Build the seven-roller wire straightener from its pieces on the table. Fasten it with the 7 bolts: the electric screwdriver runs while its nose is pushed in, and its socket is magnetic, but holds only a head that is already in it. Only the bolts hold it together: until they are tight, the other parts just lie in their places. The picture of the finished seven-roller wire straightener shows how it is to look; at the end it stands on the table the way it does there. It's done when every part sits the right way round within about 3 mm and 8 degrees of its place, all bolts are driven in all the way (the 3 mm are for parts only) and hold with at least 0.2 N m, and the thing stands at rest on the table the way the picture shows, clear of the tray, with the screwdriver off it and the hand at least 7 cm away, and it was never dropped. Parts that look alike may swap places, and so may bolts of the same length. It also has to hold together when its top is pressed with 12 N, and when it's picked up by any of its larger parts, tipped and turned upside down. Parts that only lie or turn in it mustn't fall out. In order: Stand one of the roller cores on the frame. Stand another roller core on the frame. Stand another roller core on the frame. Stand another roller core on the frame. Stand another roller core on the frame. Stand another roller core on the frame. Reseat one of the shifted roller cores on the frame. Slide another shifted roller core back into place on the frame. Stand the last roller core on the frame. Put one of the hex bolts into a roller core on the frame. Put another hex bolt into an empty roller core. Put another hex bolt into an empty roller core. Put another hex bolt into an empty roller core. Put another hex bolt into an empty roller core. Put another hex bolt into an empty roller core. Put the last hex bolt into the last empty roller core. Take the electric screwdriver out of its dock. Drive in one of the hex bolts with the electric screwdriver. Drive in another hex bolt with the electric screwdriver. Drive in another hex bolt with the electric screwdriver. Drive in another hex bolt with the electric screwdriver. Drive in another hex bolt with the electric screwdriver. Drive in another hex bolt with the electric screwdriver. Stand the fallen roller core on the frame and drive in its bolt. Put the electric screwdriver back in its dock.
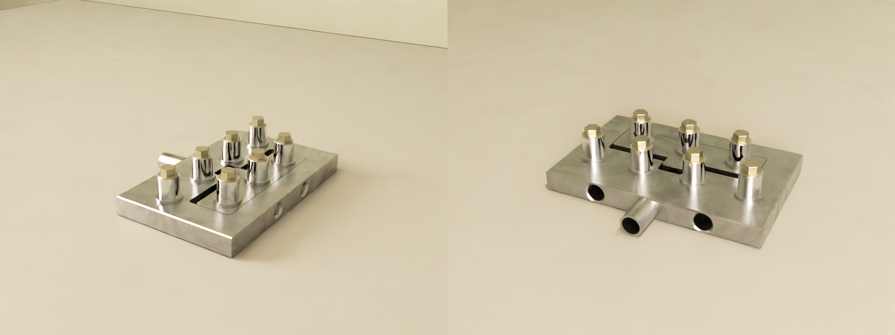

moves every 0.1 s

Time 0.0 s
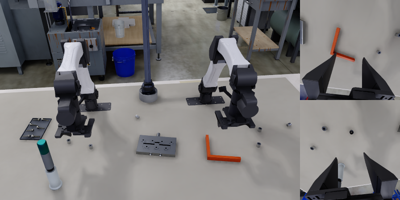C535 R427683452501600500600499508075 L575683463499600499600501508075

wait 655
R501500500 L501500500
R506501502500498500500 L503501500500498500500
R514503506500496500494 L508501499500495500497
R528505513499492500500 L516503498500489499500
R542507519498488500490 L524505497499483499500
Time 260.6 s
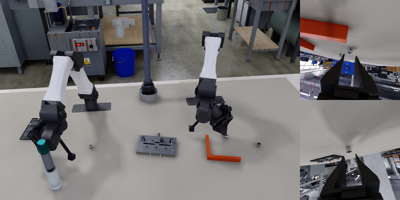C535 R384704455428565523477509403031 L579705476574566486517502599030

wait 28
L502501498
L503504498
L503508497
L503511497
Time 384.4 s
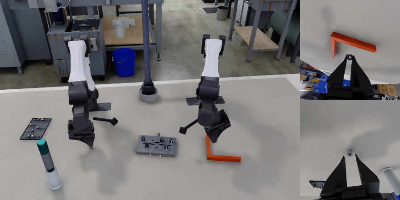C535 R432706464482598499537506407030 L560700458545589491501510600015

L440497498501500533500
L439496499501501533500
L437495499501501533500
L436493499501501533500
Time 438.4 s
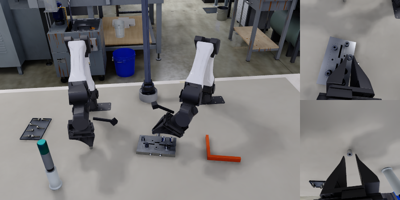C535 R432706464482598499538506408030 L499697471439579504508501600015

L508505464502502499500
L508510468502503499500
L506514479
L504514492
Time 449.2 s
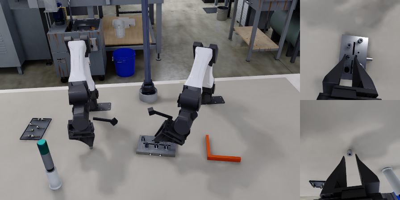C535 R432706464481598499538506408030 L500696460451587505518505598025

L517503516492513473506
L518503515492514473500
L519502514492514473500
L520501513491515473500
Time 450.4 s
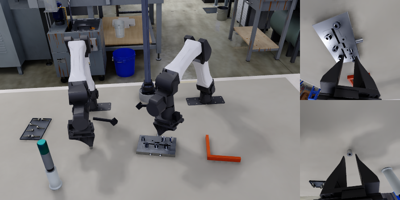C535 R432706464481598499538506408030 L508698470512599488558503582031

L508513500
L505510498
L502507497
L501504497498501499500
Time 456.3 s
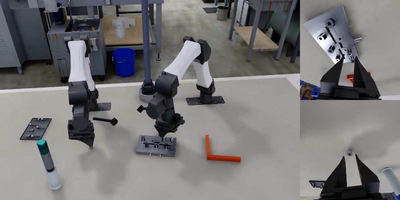C535 R432706464481598499538506408030 L510701470516598487559501581031

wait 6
L500503497
L500505496
L500510495
L500514496
L499515497
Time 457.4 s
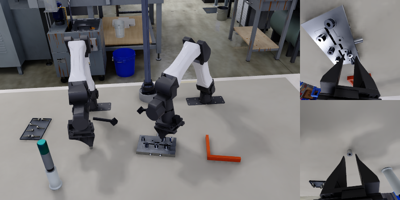C535 R432706464481598499538506408030 L510702469516598487559501581031

L498513497
L498509497
L499506497
hold
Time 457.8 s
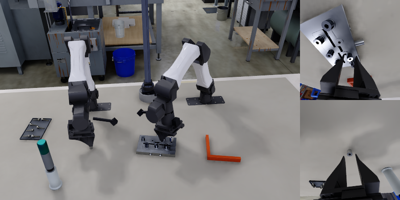C535 R432706464481598499538506408030 L509705469516598487559501581031

hold
hold
hold
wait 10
L500501499499501500495
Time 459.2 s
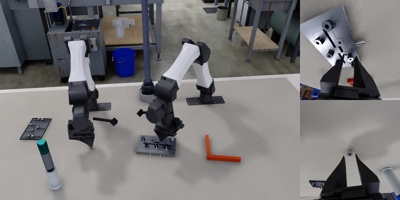C535 R432706464481598499538506408030 L509706469515598487559502581030

hold
L500501498499501500495
hold
L500500498499501500495
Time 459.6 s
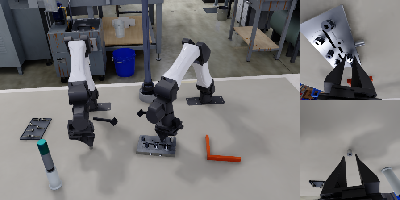C535 R432706464481598499538506408030 L509706469515598487559502581016

hold
L500500499500501500495
hold
hold
L500500499
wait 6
L500499499
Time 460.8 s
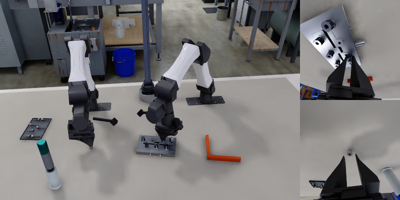C535 R432706464481598499538506408030 L509706469515598487559502581015

L500497499
L501495499
L502493500500501499500
L502492500
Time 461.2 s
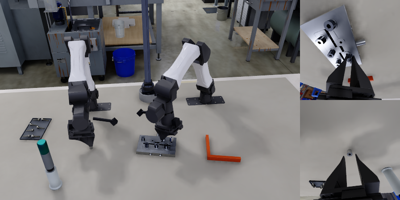C535 R432706464481598499538506408030 L509705469515598486559502581015

L501493500
L499495499
L498498498
L497501497
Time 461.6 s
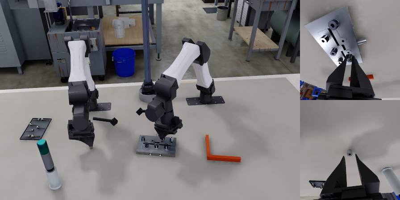C535 R432706464481598499538506408030 L508703468515598486559503580015

L497502497
L498502498
hold
hold
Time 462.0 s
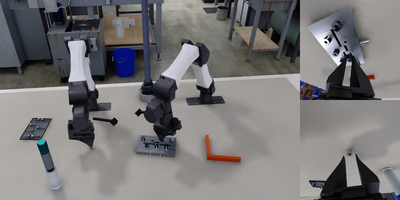C535 R432706464481598499538506408030 L507703467515598486559503580015

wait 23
L501502501
L501503500
L501506500
L501508500
L501509499
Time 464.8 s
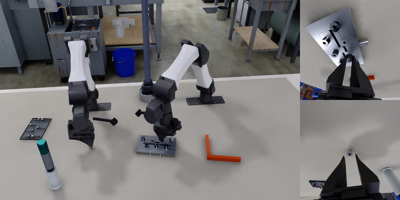C535 R432706464481598499538506408030 L507704467515598487560502580015

L500509499
L500508498
L500507498
hold
hold
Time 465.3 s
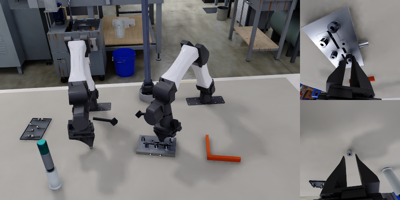C535 R432706464481598499538506408030 L507706467516598487560501580015

L499504498
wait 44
L500504498499500500514
L500504498499500500510
hold
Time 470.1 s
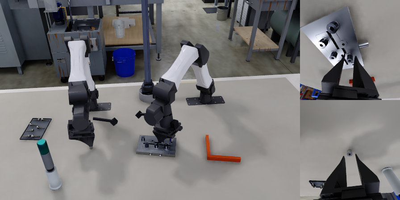C535 R432706464481598499538506408030 L508707467516598487559501580025

L499502498
L499501498
L500499498
L500496498
L500490499
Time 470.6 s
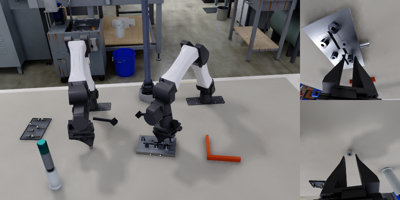C535 R432706464481598499538506408030 L507706467515598486559502580025

L501485500
L504481501500498499500
L510479503500495499500
L517479504500490499500
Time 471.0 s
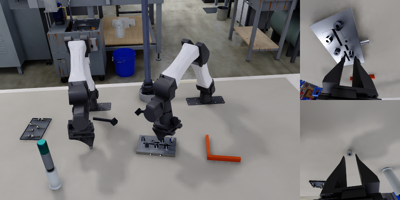C535 R432706464481598499538506408030 L508701466515598485558503581025

L524482505501485499506
L529486505501481499500
L528493505501481499500
L522500505500484499500
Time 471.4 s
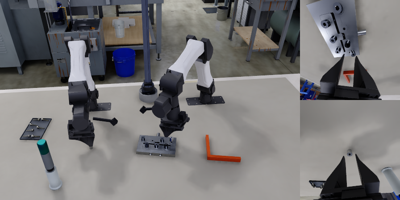C535 R432706464481598499538506408030 L514697467517598488547503588031

L515506503500488499500
L508509501
L503508498
L500505496
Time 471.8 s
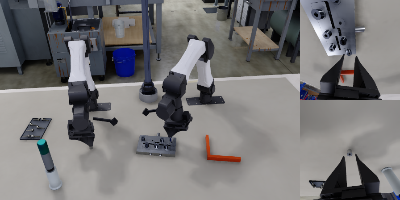C535 R432706464481598499538506408030 L518700469519598491539501592031

hold
hold
L500501496
hold
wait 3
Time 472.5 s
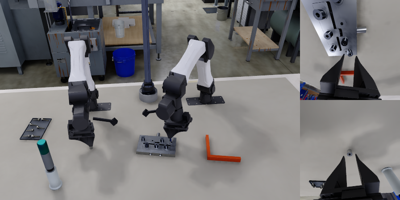C535 R432706464481598499538506408030 L518700468518598490538502592031

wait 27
L501502498
L501505497
L501510497
L501514497
L500516498
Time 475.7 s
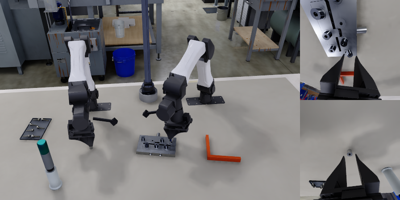C535 R432706464481598499538506408030 L518702468519598491538502592031

L499514497
L498510496
hold
hold
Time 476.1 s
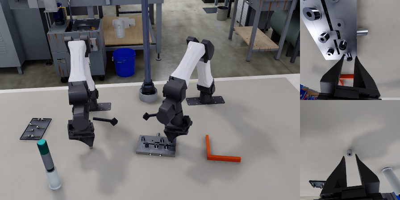C535 R432706464481598499538506408030 L518706469518598491538502592031

hold
hold
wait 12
L501502499499499500495
hold
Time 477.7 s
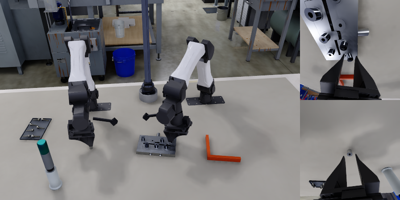C535 R432706464481598499538506408030 L518706468518598490538502592031

hold
L500500497499499500495
hold
L499500497499499500495
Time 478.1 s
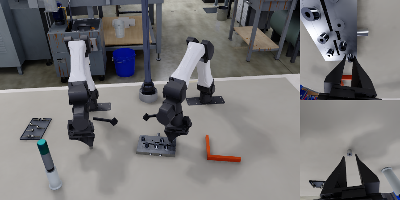C535 R432706464481598499538506408030 L518706469518598490538502592021

hold
L500500498499499500495
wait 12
L501499498
L501497499
L501494499
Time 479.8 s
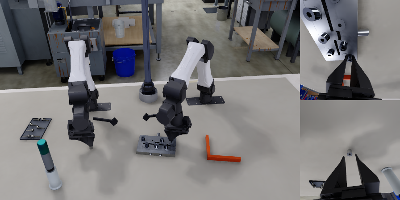C535 R432706464481598499538506408030 L518706468518598490538502592015

L502492499
L502490498
L502492497
L501495495
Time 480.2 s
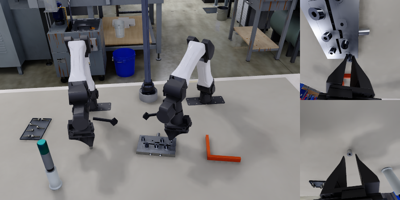C535 R432706464481598499538506408030 L518704467518598489538503593015

L501498494
L500501494
L501503496
hold
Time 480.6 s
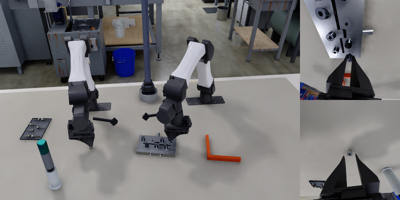C535 R432706464481598499538506408030 L518704466518598489537504593015

L501501499
hold
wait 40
L502503500
L501505500
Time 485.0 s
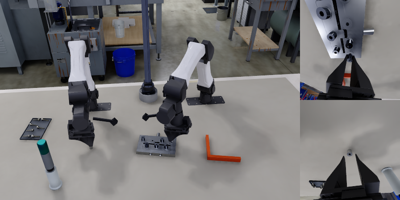C535 R432706464481598499538506408030 L518704465518598489537504593015

L501507499
L500509499
L500509499
L500507499
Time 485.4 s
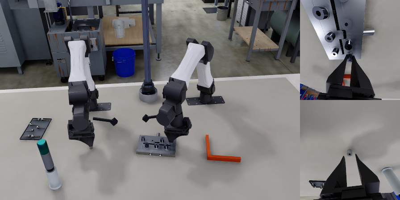C535 R432706464481598499538506408030 L518706466518598490537502593015

L500505499
hold
hold
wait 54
L500503498499500500514
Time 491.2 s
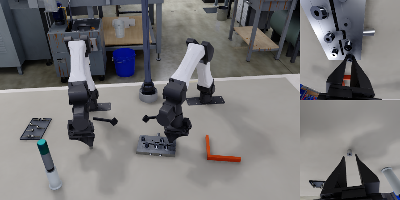C535 R432706464481598499538506408030 L518706466518598490537502593015

R499502499 L500503498499500500509
R498505499
R497509500 L499500498
R497514500 L500497499
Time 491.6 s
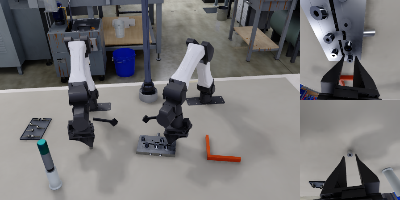C535 R432707464481598499537507407030 L518707466518598490537503593029

R498515500 L500493499
R498514498 L500487499500500500505
R499510497 L501482498500499501500
L503479498501498502500
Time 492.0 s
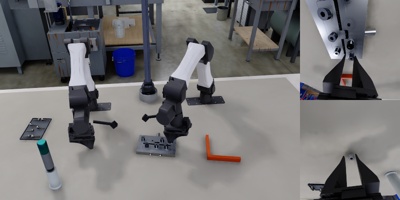C535 R432711465481598500537507408030 L517704464517598489537504593024

L506481497502495506500
L508484495504491511505
L510488493505488516500
L509490491505486520500
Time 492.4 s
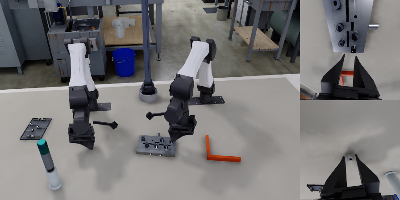C535 R432711464481598499537506407030 L521699462510599492528505596029

L507492489504484523500
L506492486503484525504
L505492483502484526500
L504491482501484527500
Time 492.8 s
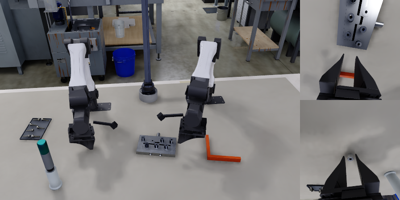C535 R432711464481598499537506407030 L526698458491600497511504599033

L504490481500484527500
L504489481499484528504
L505489480498485528500
L506488480497485528500
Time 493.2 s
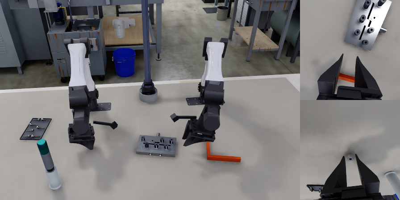C535 R432711464481598499537506407030 L531698454470595495494503600037

L507487479496486529500
L508485478495486529508
L509484477494486529500
L511482477493486529500
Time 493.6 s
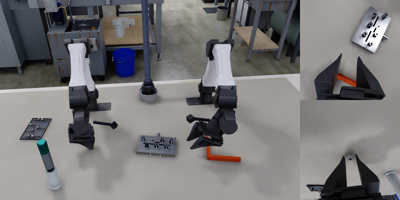C535 R432711464481598499537506407030 L536696450449585488479501598045

L512482477493487528500
L512481478492488527500
L509483481492491523500
L505486485493494518500
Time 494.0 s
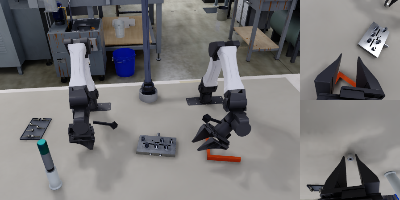C535 R432711464481598499537506407030 L540694445434571477467499594045

L502489489
L500491493496498508500
hold
hold
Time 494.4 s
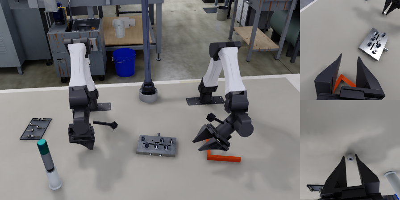C535 R432711464481598499537506407030 L541692443430566473465500594045

hold
hold
hold
L499498499
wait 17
R499501499500499500495
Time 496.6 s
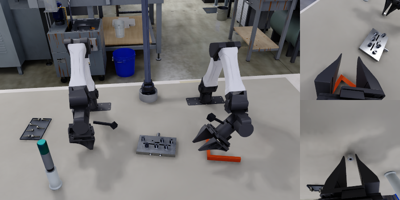C535 R432711464481598499537506407030 L541692443429565473465500594045

hold
R499501499500499500495
hold
R500501499500500500495
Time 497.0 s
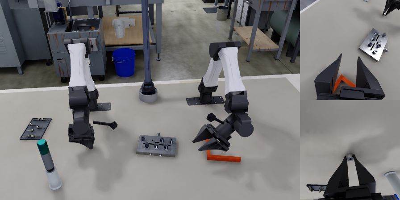C535 R431711464481598499538506408020 L541692443429565473465500594045

hold
R500501500500500501495
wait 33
R499499500
R499496500
R499490500
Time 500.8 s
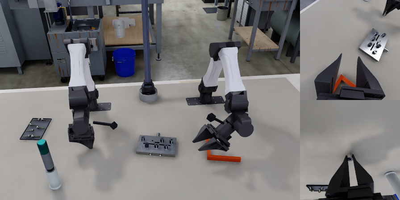C535 R432711464481598499538506408015 L541692443429565473465500594045

R499484500
R501480500
R506478500501500501500
R518480498501499501500
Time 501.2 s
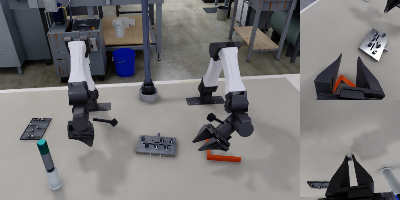C535 R433705462482598497539504408015 L541692443429565473465500594045

R532483496502499501500
R547488495502499501500
R558492495502499501500
R564494498502500502500
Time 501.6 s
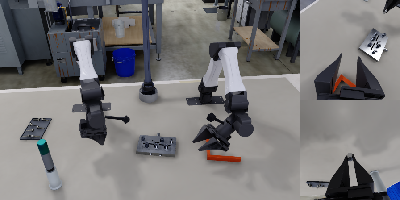C535 R448701459482598496544504410015 L541692443429565473465500594045

R568495501502501502500
R568495506502501502500
R567495510502502502500
R566494515502502502500
